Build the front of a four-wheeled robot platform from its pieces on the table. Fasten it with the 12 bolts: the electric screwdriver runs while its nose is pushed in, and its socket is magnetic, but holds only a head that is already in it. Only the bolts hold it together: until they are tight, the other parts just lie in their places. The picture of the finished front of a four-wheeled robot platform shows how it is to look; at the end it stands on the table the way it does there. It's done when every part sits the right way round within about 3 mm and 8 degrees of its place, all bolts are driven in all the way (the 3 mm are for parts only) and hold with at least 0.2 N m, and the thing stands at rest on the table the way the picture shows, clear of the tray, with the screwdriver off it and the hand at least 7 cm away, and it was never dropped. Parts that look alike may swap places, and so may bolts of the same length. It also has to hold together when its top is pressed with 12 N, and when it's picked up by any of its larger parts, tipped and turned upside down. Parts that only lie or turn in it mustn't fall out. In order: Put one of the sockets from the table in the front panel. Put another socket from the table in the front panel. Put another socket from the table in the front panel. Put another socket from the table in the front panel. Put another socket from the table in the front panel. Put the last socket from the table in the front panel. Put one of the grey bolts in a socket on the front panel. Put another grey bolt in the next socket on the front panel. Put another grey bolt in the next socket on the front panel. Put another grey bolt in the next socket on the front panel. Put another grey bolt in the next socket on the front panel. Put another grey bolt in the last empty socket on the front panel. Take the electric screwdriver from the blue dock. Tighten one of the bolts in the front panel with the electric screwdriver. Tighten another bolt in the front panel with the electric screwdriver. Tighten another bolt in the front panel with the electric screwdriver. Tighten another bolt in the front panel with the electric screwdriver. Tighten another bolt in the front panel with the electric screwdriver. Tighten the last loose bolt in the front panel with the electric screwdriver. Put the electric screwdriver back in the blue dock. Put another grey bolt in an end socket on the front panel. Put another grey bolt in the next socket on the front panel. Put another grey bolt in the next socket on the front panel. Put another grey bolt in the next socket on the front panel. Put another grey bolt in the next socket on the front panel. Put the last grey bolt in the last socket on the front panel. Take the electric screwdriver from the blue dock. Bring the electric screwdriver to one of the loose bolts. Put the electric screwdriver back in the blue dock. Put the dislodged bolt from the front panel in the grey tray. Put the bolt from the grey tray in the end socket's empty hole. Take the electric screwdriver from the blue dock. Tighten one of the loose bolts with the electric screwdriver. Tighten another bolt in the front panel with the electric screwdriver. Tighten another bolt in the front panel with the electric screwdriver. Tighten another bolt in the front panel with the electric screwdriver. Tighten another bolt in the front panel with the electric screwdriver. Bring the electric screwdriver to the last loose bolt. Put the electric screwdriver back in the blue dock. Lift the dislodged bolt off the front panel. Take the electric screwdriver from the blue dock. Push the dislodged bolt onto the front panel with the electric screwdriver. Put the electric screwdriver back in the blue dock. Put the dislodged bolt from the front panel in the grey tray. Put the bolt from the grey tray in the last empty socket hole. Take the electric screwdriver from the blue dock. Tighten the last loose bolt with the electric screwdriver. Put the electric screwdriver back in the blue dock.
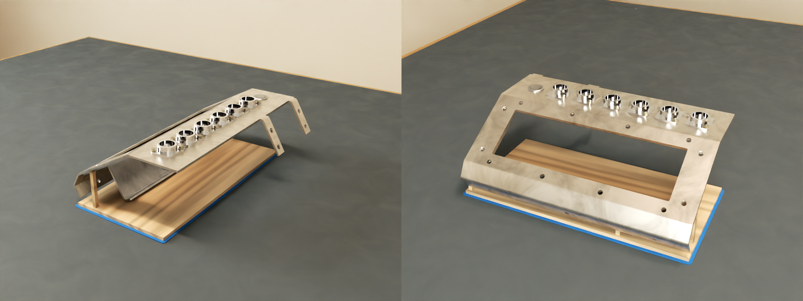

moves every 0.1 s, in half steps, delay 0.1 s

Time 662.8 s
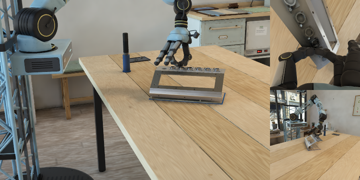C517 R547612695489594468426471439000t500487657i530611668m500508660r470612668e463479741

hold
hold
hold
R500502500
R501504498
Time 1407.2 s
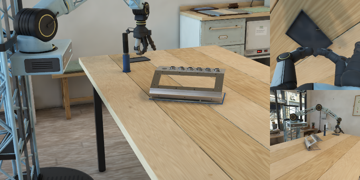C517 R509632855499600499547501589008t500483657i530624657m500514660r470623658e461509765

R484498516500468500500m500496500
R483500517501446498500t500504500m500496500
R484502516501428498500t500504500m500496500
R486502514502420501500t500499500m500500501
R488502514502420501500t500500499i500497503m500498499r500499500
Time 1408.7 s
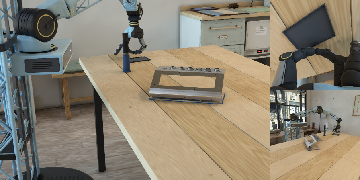C517 R498634867498600500401498516000t500488657i530616664m500509660r470616663e468520764

R489506509r500499501
hold
hold
hold
hold
hold
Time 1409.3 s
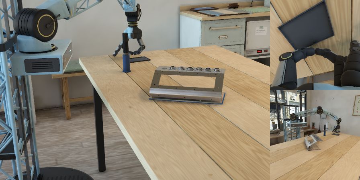C517 R496635868498600499401499513000t500488657i530616664m500509660r470615664e467522766

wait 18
R500500500
R500504500
R498508499
R498514499
R498514499
R500512500
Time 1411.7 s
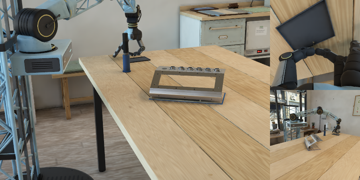C517 R496638868498600499401499513000t500488657i530616664m500509660r470615664e467523766

R500506500
R500502500
hold
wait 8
R499498494
R499498489
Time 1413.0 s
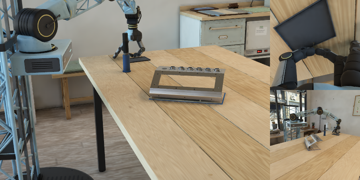C517 R496639868498600499401499513000t500488657i530616664m500509660r470615664e467524766

R500498487
R499498489
R499500489
R499500489
R499500489
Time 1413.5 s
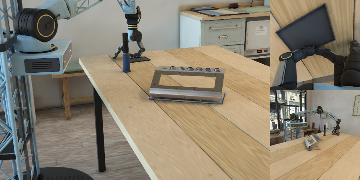C517 R496639865499600500401499513000t500488657i530616664m500509660r470615664e468521764

R497498487
R499498486
R499500486
R499500489
R499498489
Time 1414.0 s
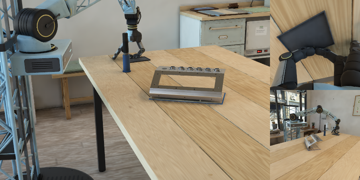C517 R495639862499600500401499513000t500488657i530616664m500509660r470615664e469518762

R499498489
R499498489
R497500487
R497500487
R499494494
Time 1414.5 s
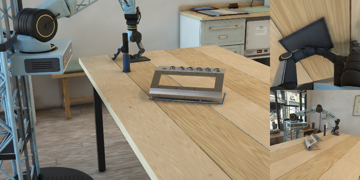C517 R495639859499600499401499513000t500488657i530616664m500509660r470615664e470515761

R502488501
R501486506t500499500i500502498m500500499r500502499
R501484506t500497500i500506495m500503500r500506495
R501482511t500495500i500508493m500505500r500508493
R503482518500500497500i500507494m500505501r500507494
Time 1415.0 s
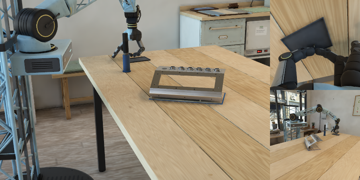C517 R495636860498600499401499513000t500487657i530619662m500511659r470619662e470514760

R502488523
R501490527
R504492527
R505494525t500499500
R502496520
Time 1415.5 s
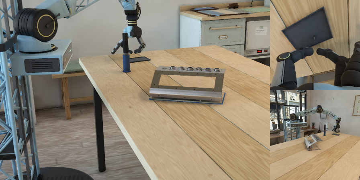C517 R496633866499600499401500513008t500483658i530624657m500515660r470625657e467517764

R503496513501500498500
hold
R502498501
hold
hold
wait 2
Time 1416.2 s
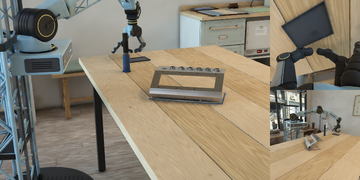C517 R497632869500600500401500513008t500483657i530624657m500515660r470625657e466520766

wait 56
R499500494
R498504483503496500500
R499506467508492499500
R497510451516488500500
R494510445520484501500
R495508456513488500500
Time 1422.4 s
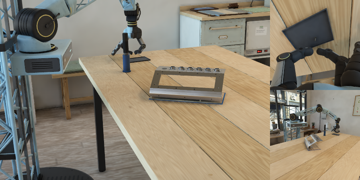C517 R496634863500600505400500508008t500483657i530624657m500515660r470625657e470512759

R496504473504496501500
R496502489
hold
hold
hold
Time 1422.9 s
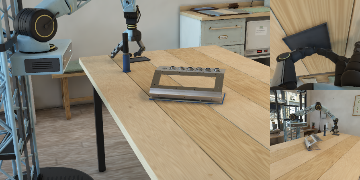C517 R495635856500599511400499502008t500483657i530624657m500515660r470625657e474505752

hold
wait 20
R501504498m500499499
R501512498t500501500i500497503m500497499r500496503
R500518500i500494505r500494505
R500516500i500493506r500493506
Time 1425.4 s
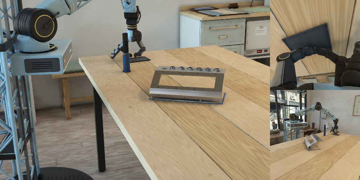C517 R495636856499599511400499503008t500483657i530624657m500514660r470624658e474506752

R501512498i500503498m500501501r500503497
R501508498
R498506499
Rr500503498
hold
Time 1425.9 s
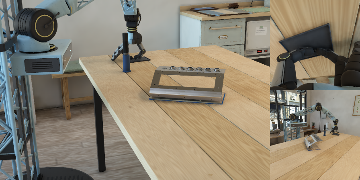C517 R495640856499599511400499503006t500484657i530624658m500513660r470623657e474508753

hold
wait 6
Rm500499500
Rt500504500m500496500
Rt500505500m500495500
Rm500495500
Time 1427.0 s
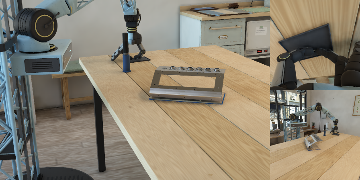C517 R495640856499599511400499503005t500484657i530624657m500512660r470625657e474508753

Rt500504500m500496500
Rt500500499i500499501m500498498r500499501
Ri500496504m500498498r500497503
Ri500494505r500496504
Ri500496503r500496504
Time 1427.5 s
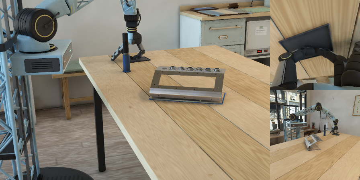C517 R495640856499599511400499503000t500487658i530624658m500509660r470624658e474508753

Ri500498502
Rt500501500r500498502
Ri500501499
hold
hold
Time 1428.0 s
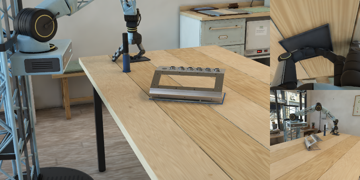C517 R495640856499599511400499503000t500486657i530618663m500509660r470619662e474508753

hold
R502494501497496500500
R502488501490488502500
R500486503477476502500e478532536
R498484509466466503500
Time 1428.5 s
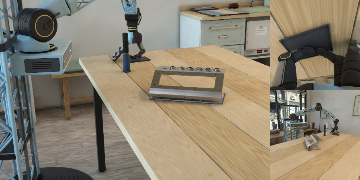C517 R496638856498600508400498499000t500486658i530615665m500509660r470618663e475510754

R494486513462462505500e454578574
R494496513462464502500
R492502516466466497500
R491508514477478496500
R495510509
